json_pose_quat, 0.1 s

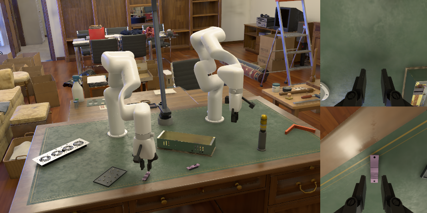R 599 -248 73, 1 0 -100, -54 -84 -1, 26. L 381 314 150, 0 0 -100, 77 -63 0, 26. Camera 1867 -446 856, -91 20 -36, 24 97 -5
{"right": {"position": [0.599, -0.248, 0.073], "rotation": [0.002, -0.960, 0.281, -0.003], "gripper": 0.026}, "left": {"position": [0.381, 0.314, 0.150], "rotation": [0.001, 0.904, 0.427, 0.001], "gripper": 0.026}}

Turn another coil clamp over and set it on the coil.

{"right": {"position": [0.599, -0.248, 0.071], "rotation": [0.003, -0.959, 0.282, -0.003]}}
